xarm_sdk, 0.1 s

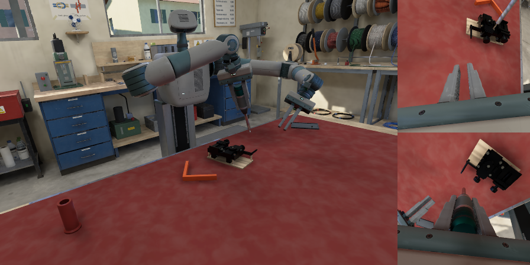R 567 -32 240, 0 32 -95, -78 -59 -20, 34. L 618 177 107, -7 -71 -70, -82 -36 44, 17. Base. Camera 1245 -705 481, -79 51 -35, 56 82 -7
right.set_servo_cartesian([567.2, -32.1, 239.8, -168.2, 14.7, -50.0])
right.set_gripper_position(223)
left.set_servo_cartesian([617.8, 177.2, 107.2, 147.6, -34.2, -46.9])
left.set_gripper_position(110)
base.move(0.0, 0.0, 0.0)

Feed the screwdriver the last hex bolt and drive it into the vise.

right.set_servo_cartesian([542.7, -52.6, 237.2, -170.1, 10.4, -38.9])
right.set_gripper_position(0)
left.set_servo_cartesian([611.5, 219.6, 101.1, 144.1, -18.2, -28.7])
base.move(0.1, 0.0, 0.0)
